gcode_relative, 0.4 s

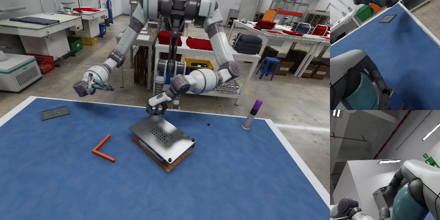R 578 -320 990, -2 100 -7, 76 6 64, 15, tips 24 33 134, 26 82 136, 9 55 93. L 611 -65 852, 0 0 -100, -24 97 0, 2, tips 25 -41 133, 27 -71 135, 9 -55 81. Base. Camera 1365 -19 1461, -80 1 -60, -6 99 10

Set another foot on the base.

T1 G91 G1 X0.0 Y0.0 Z0.0 A0.0 B0.0 C0.0 S15.1
T2 G91 G1 X0.0 Y0.0 Z0.0 A0.0 B0.0 C0.0 S4.1
T2 M100 (thumb) -0.1 2.2 1.0
T2 M100 (index) -0.1 -4.1 1.2
